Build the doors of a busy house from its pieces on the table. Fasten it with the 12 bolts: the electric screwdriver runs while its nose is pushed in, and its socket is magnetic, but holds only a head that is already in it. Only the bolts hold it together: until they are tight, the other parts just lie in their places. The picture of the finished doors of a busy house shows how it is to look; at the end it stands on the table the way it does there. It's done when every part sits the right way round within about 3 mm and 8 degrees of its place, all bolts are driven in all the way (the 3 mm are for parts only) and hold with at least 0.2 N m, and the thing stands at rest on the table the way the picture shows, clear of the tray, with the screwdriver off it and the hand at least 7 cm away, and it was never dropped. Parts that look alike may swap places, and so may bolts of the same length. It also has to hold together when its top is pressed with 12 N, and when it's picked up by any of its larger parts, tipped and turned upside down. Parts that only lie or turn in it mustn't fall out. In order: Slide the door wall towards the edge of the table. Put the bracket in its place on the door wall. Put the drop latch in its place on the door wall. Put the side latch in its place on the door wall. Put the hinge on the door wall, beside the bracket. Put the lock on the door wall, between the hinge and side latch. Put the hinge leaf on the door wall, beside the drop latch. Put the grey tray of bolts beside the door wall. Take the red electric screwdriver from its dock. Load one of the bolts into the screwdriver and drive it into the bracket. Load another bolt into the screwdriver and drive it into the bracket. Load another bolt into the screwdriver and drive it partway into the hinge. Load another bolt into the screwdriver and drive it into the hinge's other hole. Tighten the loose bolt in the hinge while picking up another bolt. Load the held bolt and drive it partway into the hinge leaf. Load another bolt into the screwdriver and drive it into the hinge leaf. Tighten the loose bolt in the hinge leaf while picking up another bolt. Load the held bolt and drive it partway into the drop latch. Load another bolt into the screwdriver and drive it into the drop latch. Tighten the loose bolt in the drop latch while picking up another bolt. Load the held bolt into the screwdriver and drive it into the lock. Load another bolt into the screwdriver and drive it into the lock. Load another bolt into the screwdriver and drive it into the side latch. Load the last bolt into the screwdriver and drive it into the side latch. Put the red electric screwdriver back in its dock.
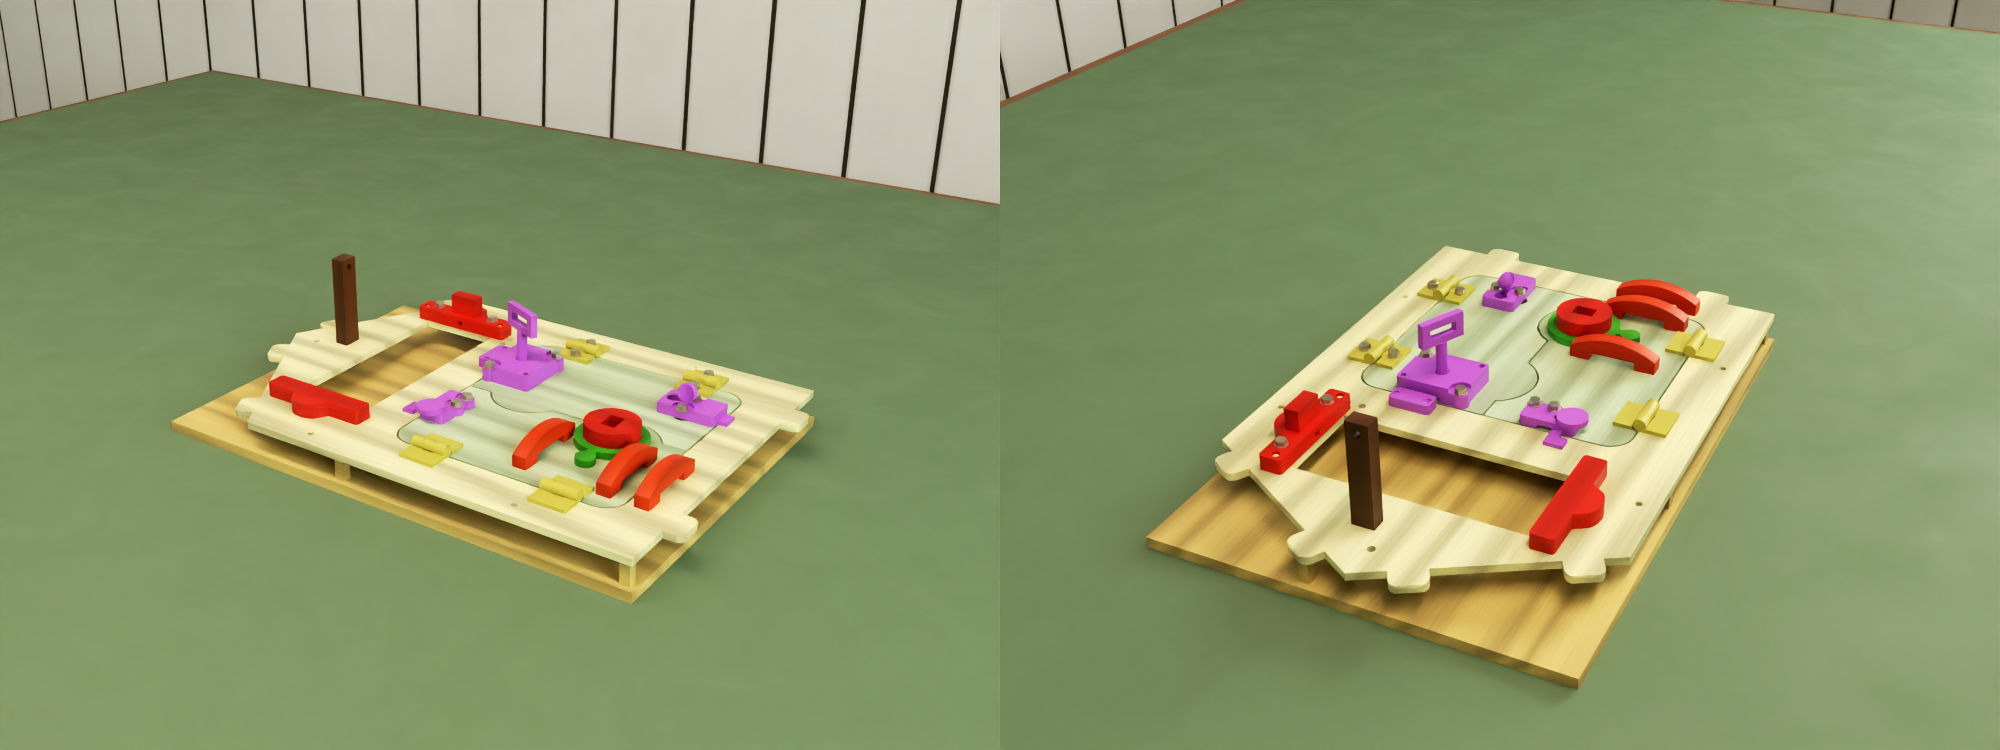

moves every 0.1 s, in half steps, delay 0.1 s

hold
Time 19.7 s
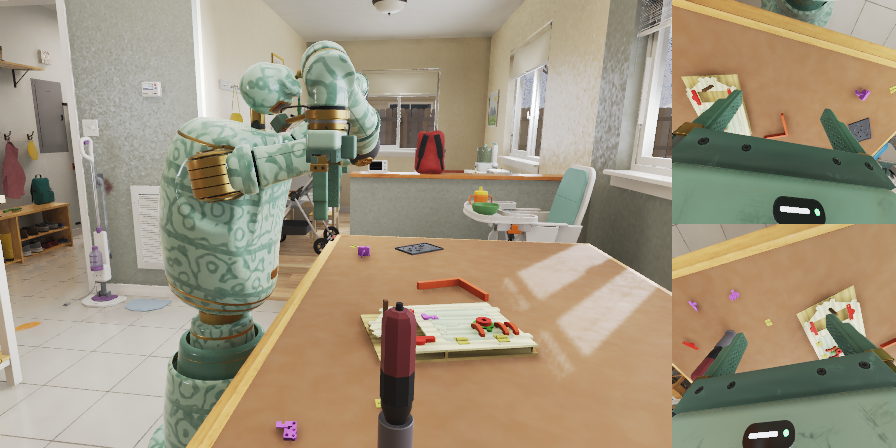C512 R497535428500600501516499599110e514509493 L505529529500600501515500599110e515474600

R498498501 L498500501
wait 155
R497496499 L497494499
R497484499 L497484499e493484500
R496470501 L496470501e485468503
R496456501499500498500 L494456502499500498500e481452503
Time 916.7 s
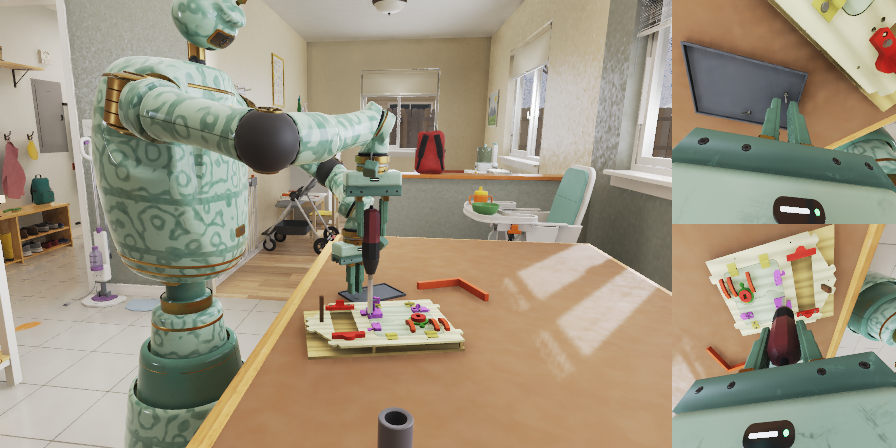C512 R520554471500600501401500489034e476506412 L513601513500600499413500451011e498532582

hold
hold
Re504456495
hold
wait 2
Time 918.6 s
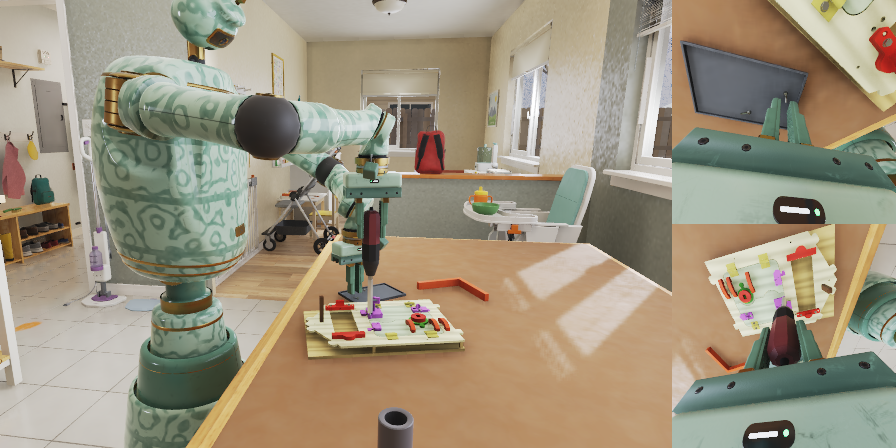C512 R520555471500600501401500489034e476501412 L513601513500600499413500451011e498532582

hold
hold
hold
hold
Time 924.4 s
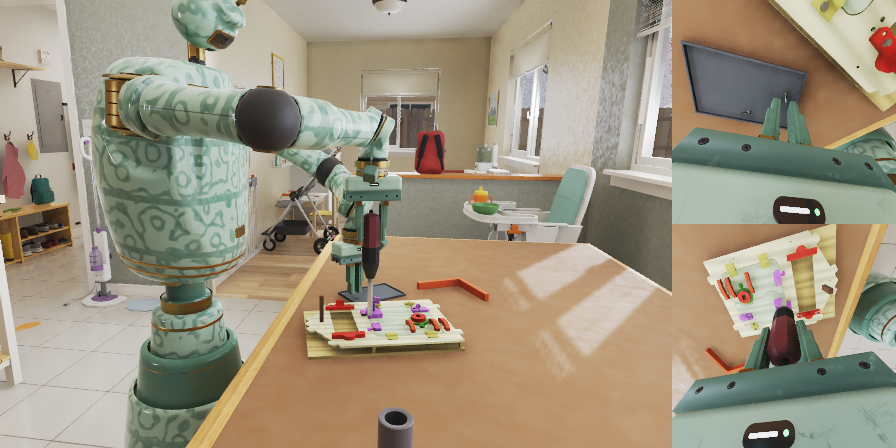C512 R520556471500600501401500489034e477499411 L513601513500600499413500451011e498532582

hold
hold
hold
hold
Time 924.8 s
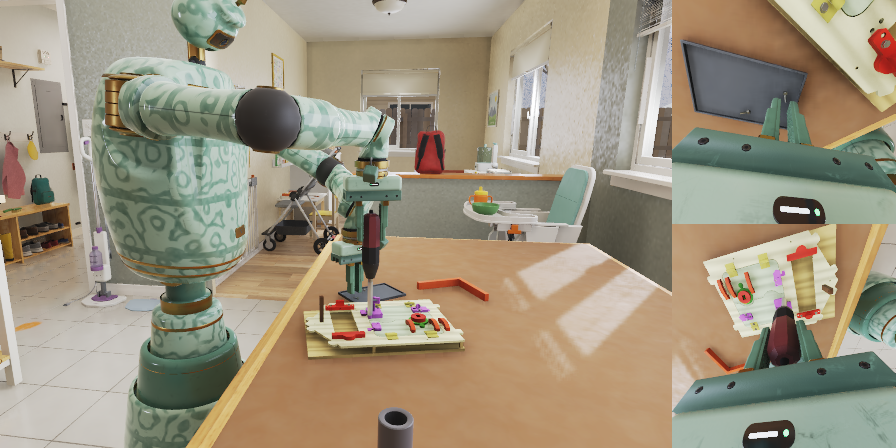C512 R520556471500600501401500489034e477499411 L513601513500600499414500450011e498532582

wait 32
L500500500
L500504500
L502506499500502500500
L500508500500504500500
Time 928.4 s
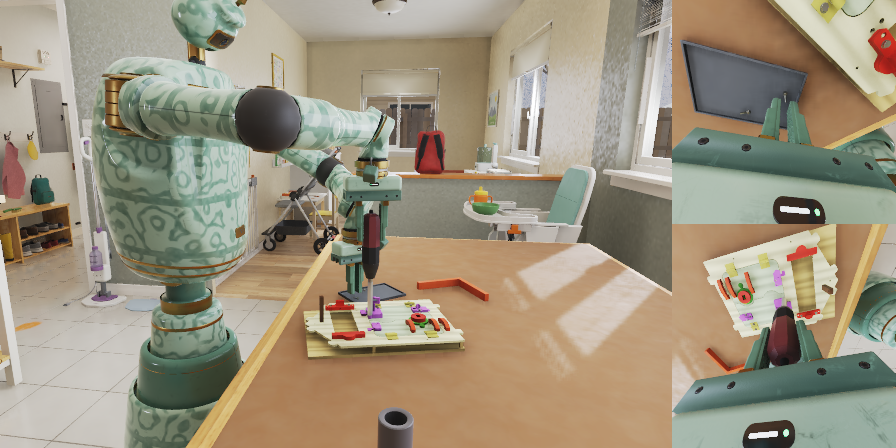C512 R520556471500600501401500489034e477499411 L513602513500600499413500450011e498532582

L500508500
L500508500500502500500
L500508500
L500508500
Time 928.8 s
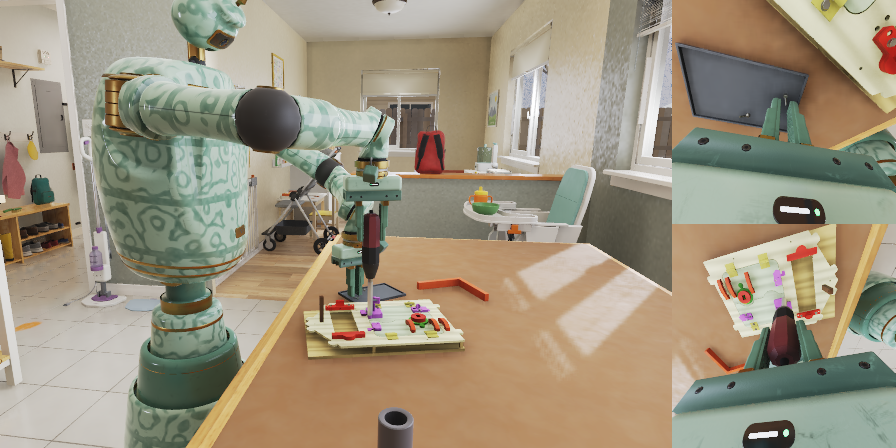C512 R520556471500600501401500489034e477499411 L513603513500600499412500452011e497533582

L500508500
L500508500
L500506500
L500504500
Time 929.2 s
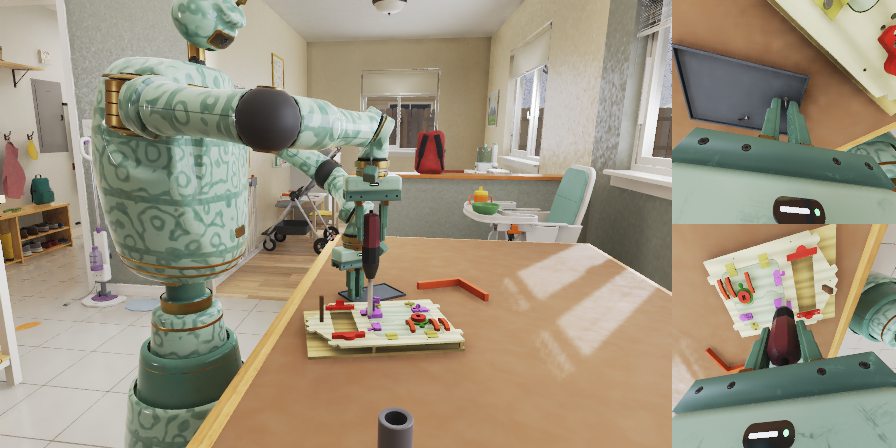C512 R520556471500600501401500489034e477499411 L513605513500600499412500452011e497534581

L500500500
hold
hold
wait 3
L500500500500500500489
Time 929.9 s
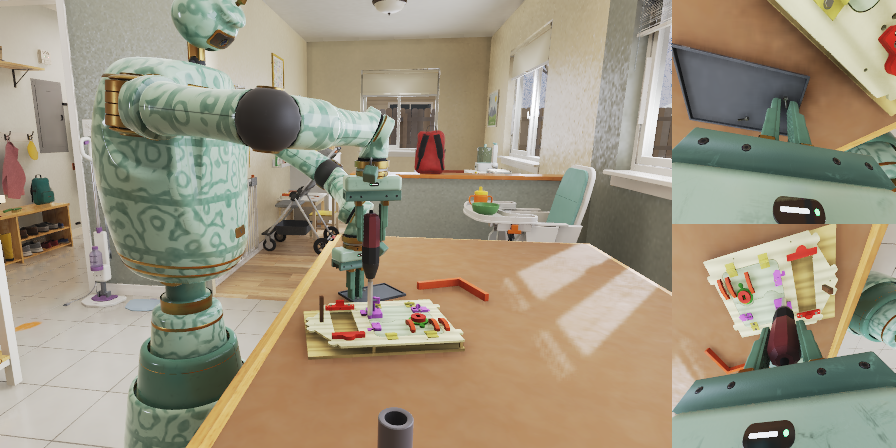C512 R520556471500600501401500489034e477499411 L513605513500600499412500452011e497534581

hold
hold
hold
hold
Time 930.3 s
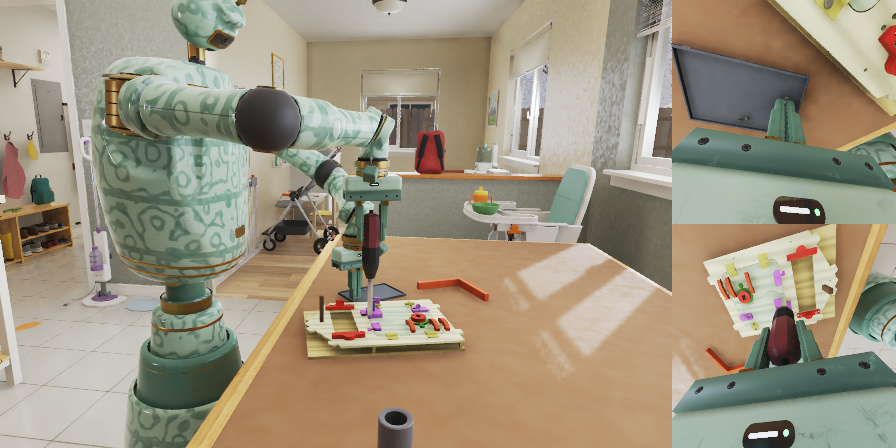C512 R520556471500600501401500489034e477499411 L513605513500600499412500452002e497534581

L498500501
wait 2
L500498500
L500492500
L502480499
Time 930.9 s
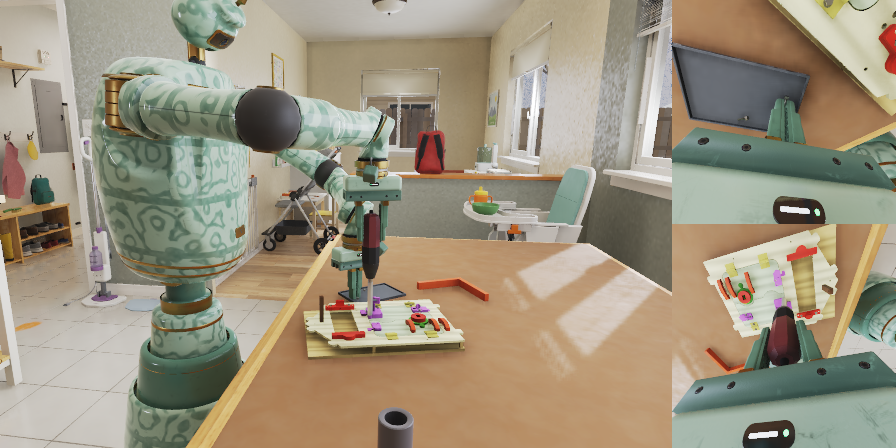C512 R520556471500600501401500489034e477499411 L513605513500600499412500452002e497533582

L502466499
L502462499
L502470499
L500482500
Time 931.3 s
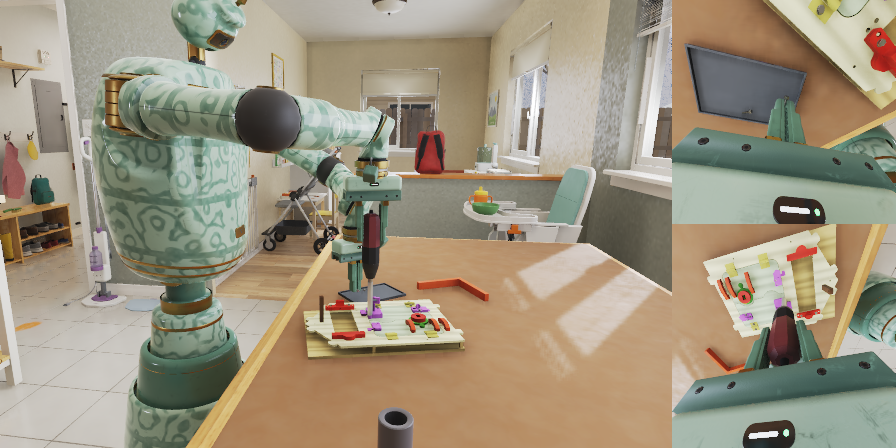C512 R520556471500600501401500489034e477499411 L514598513500600499412500452002e499530583

hold
hold
hold
hold
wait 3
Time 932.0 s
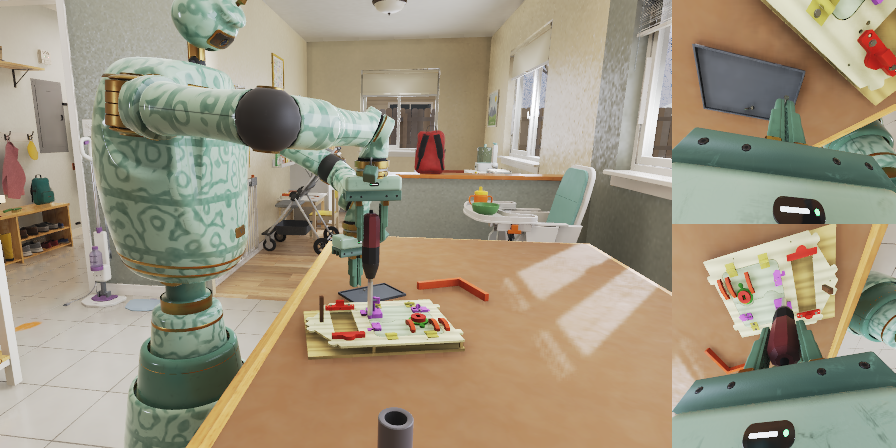C512 R520556471500600501401500489034e477499411 L514597513500600499412500452002e499530583

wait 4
L502498499
L506492494497498495500
L512486485493496490500
L523484473481488479500
L529486461470482470500
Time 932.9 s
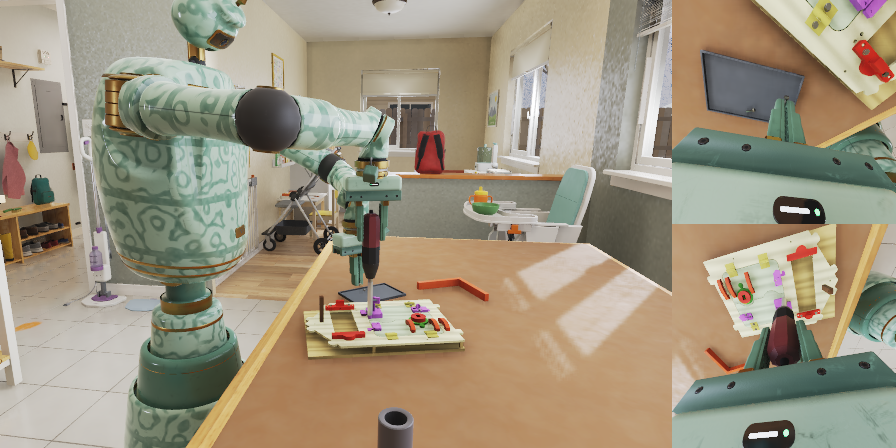C512 R520556471500600501401500489034e477499411 L516595510508600494414503448002e499530583

L533488456459478460500
L536490454454476456500
L536490454448476455500
L536488454447478456500
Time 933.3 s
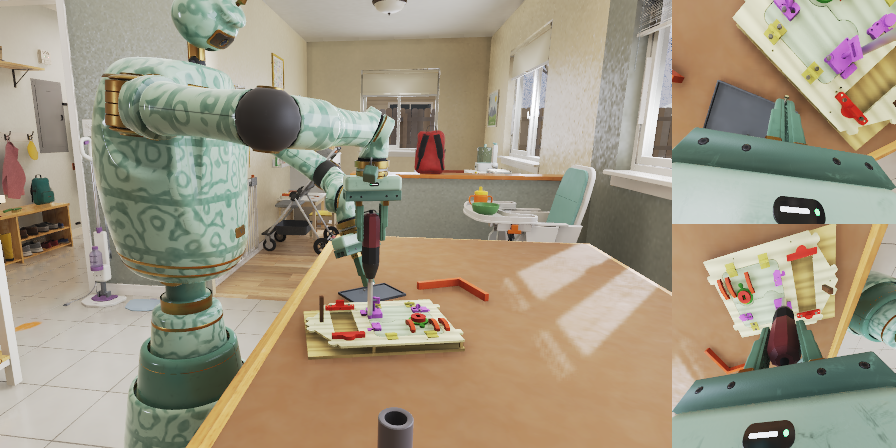C512 R520556471500600501401500489034e477499411 L523593502534590472424508435002e495535588

L535488455449482460500
L533492456452484465500
L532504462465488473500
L533514466477494484500
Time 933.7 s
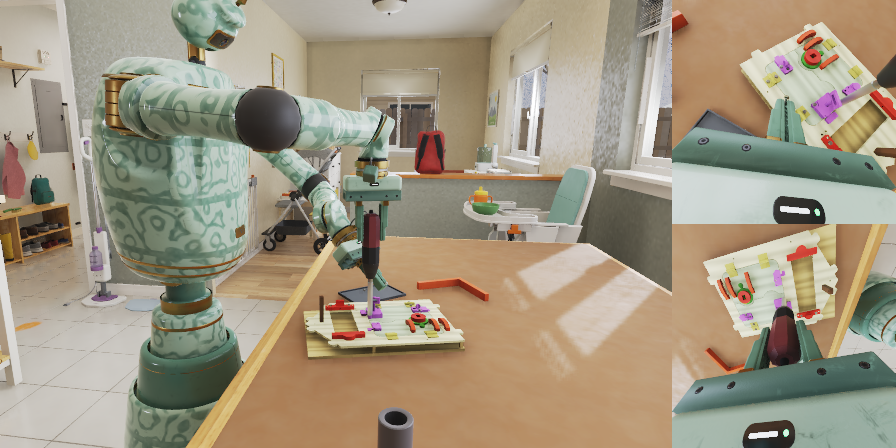C512 R520556471500600501401500489034e477499411 L531592491561562450436501423002e485547589

L532522472490498492500
L526526478
L517524486
L508520494
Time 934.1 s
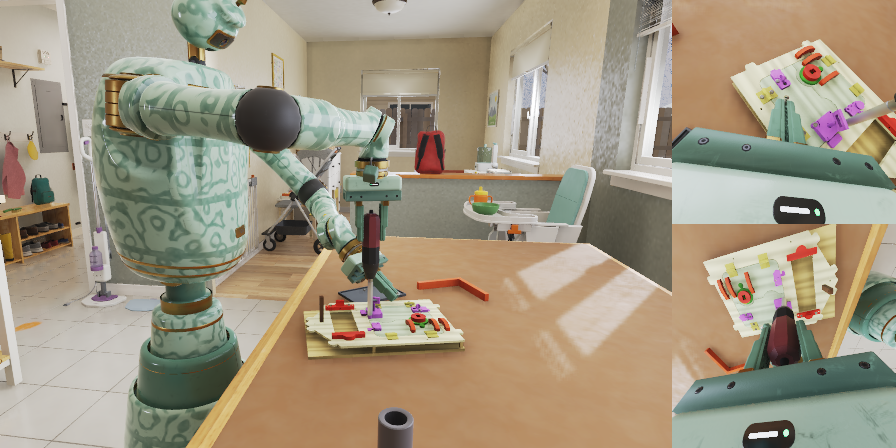C512 R520556471500600501401500489034e477499411 L536597487563558448437500423002e485548583

L503516498
L502514499
L500514500
L500516500
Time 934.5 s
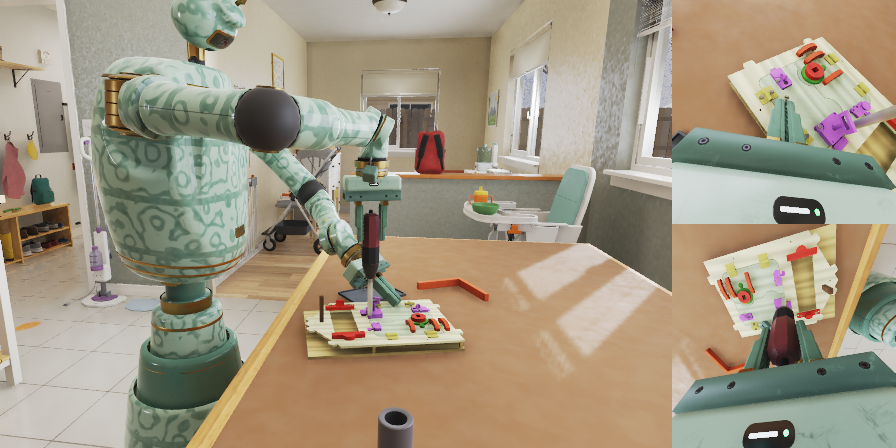C512 R520556471500600501401500489034e477499411 L537598486564557448436500423002e484549582

R500508500
R500510500
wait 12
R500508500
R499504498
R501496497
R501486497
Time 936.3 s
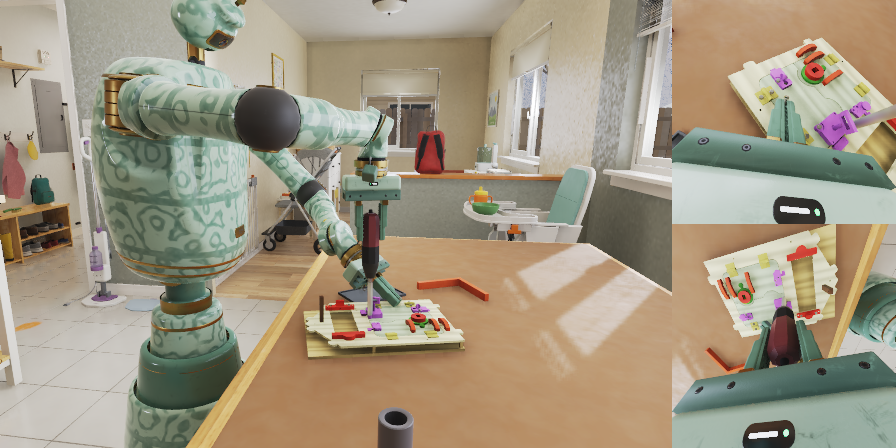C512 R520556471500600501401500489034e477499411 L537598486564556448436500423002e484549583

R502474496
R502454499
R503434498 L500512500
R504420499 L500506500
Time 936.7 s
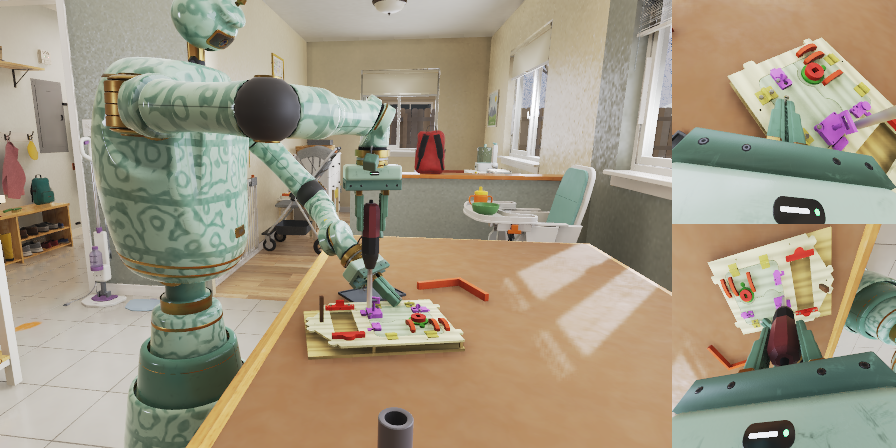C512 R520549470499600501401499489034e477495411 L537598486564557448436500423002e484549583

R504420499 L497496502
R500430500 L493482507
R498448504 L485462513
R501468512 L472448519499498498500
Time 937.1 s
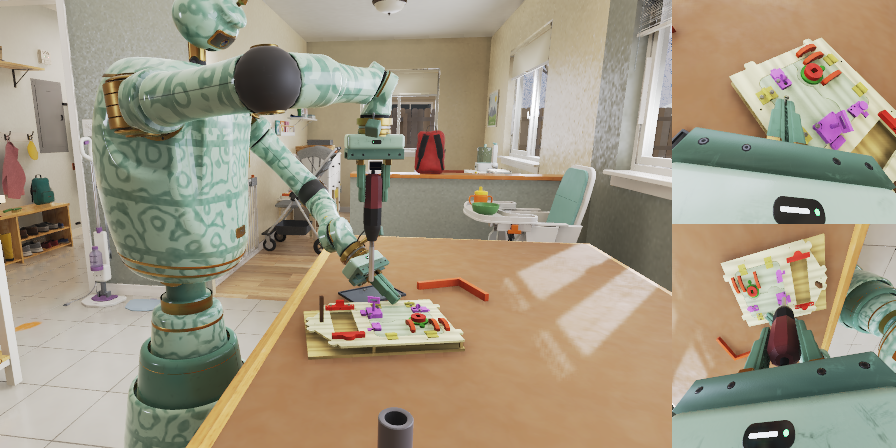C512 R520534470499600501401499489034e477484411 L535595487563558448436500423002e485548585

R506482527 L460444520497496495500
R512484550 L454448514492492488500
R515484565 L451456506487482477500
R515490565500500500500 L451468499481472465500
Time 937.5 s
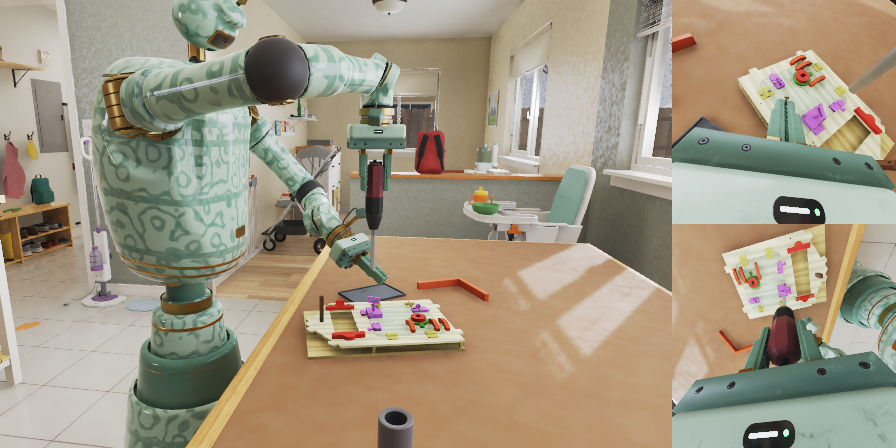C512 R522531477499600501401499489034e479482416 L528585490568552449440501420002e482549590

R510498551 L452476493476466453500
R505504528 L457480493474464450500
R502504511 L466482492475470456500
L484488491482480466500
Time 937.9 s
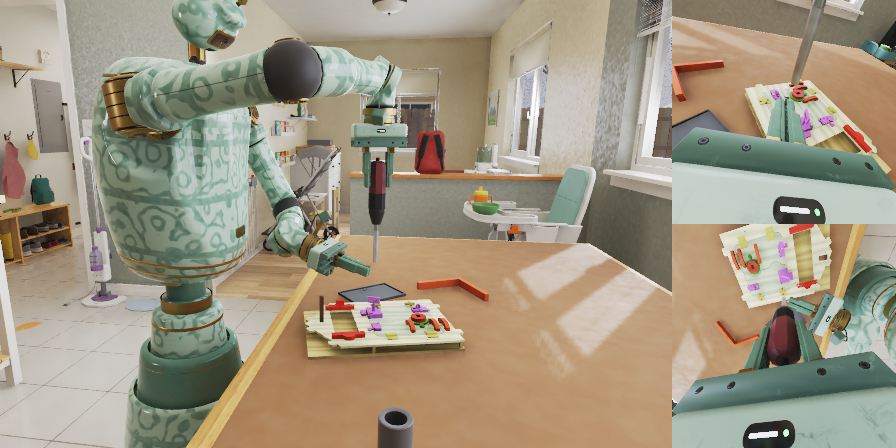C512 R524531486499600501401499489034e484481425 L519580490590521461460501408002e465561584

L503494491488488479500
L513498491
L513500494499498498500
hold
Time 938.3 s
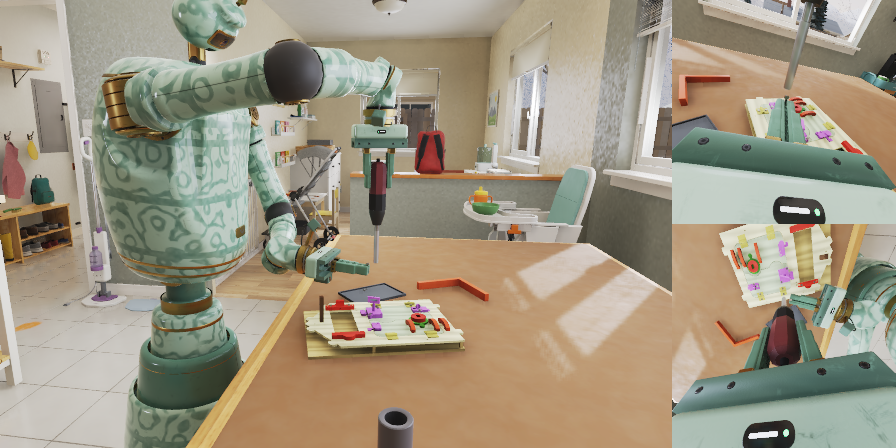C512 R524531486499600501401499489034e484481425 L520579488594507467467499406002e460564577

hold
R498498501
L500500500
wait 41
L503500501
L508500497
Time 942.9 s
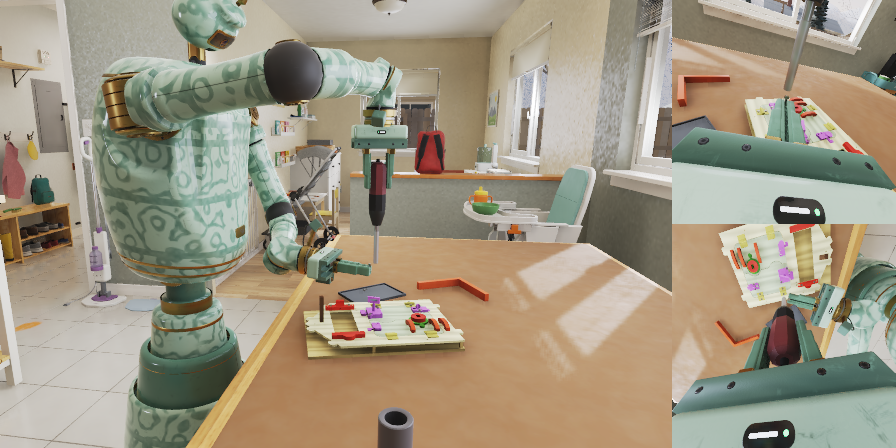C512 R524532486499600501401499489034e484481425 L521579487594507467467500405002e461564576

L512500497
L512500497
L508498497
L503494498
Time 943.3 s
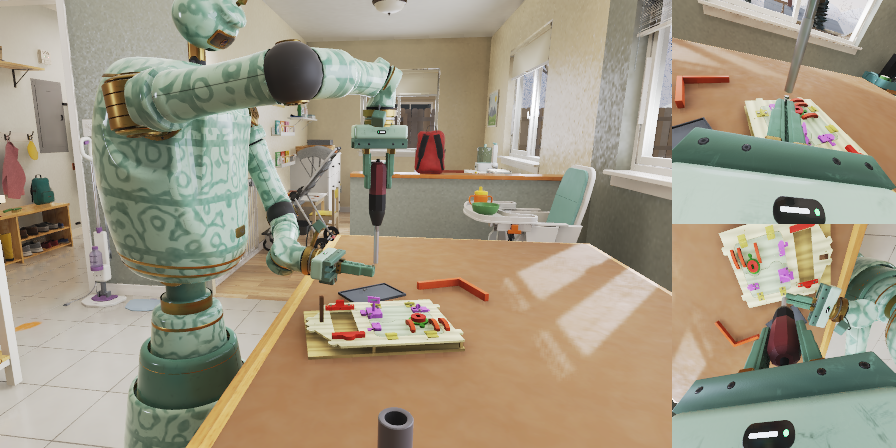C512 R524532486499600501401499489034e484481425 L523580487594507468468500405002e462564576

L502490499
L500490500
L497490499
L497488499
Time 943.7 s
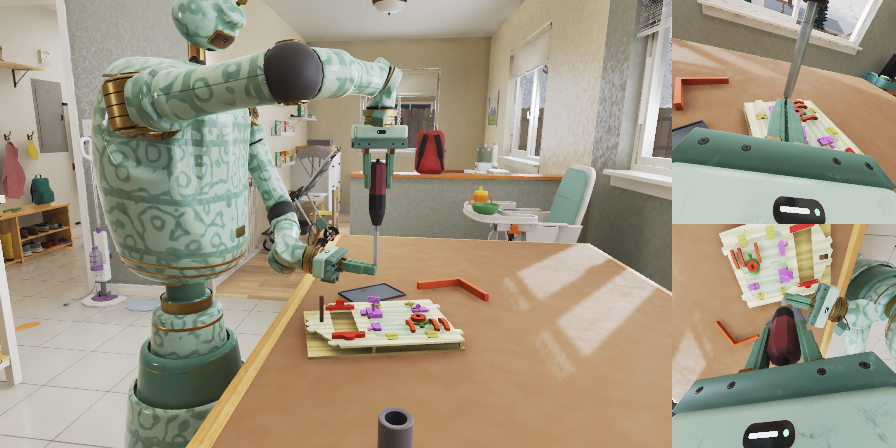C512 R524531486499600501401499489034e484481425 L524579487594507468467500405002e462563575

L497488499
L498488501
L498488501
L500488500
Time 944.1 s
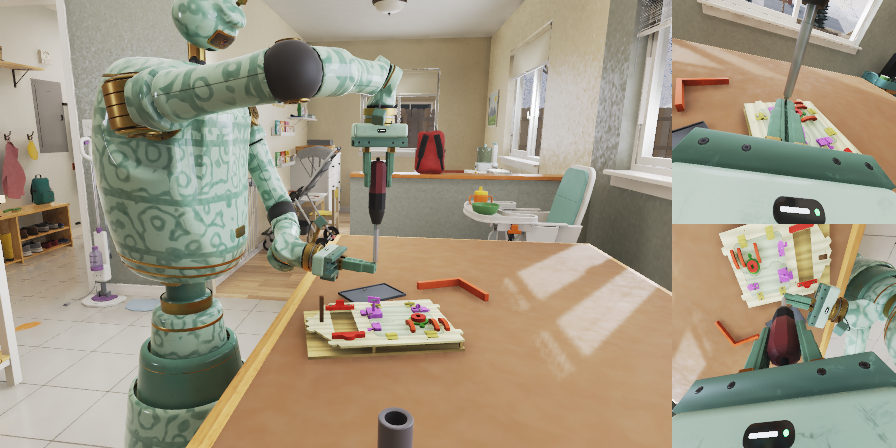C512 R524531487498600501401499489034e484481426 L524577487594508468467500405001e462563576

hold
hold
hold
hold
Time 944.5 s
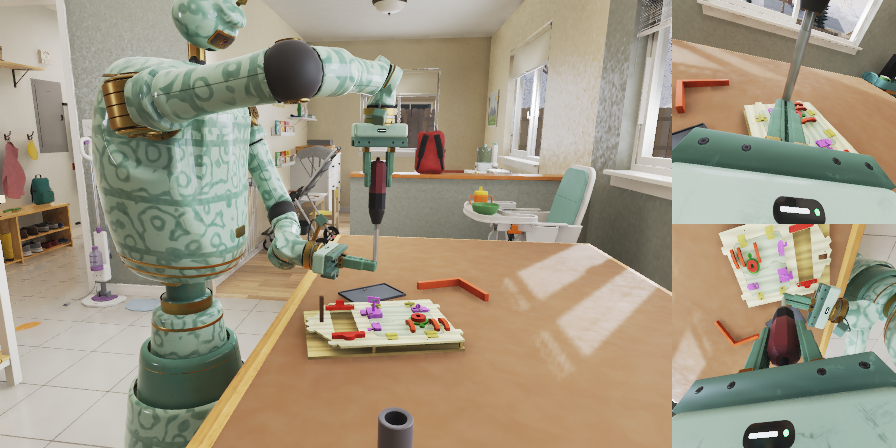C512 R524531487498600501401499489034e484481426 L524576487594508468467500405001e462563576

hold
hold
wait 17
L498496501499500498515
L498496501499500498514
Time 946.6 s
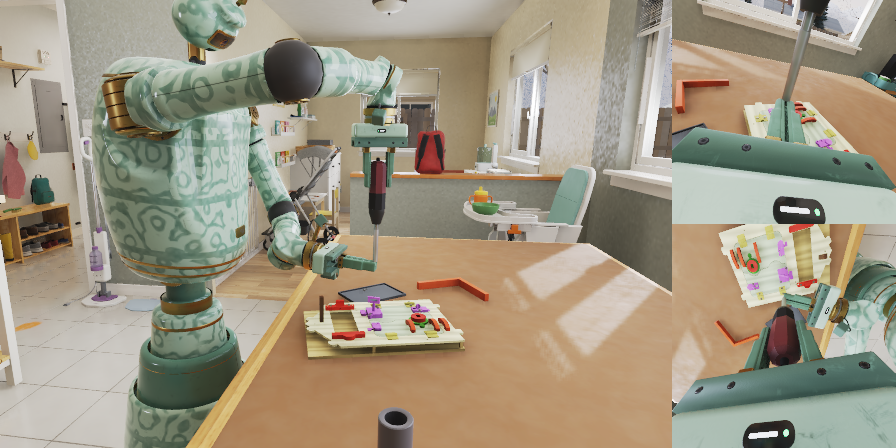C512 R524531487498600501401499489034e484481426 L524576487594508467467500405002e462563576

hold
R499492498 L496502501
R499486498 L492500503
R498480494 L486498504498500501500
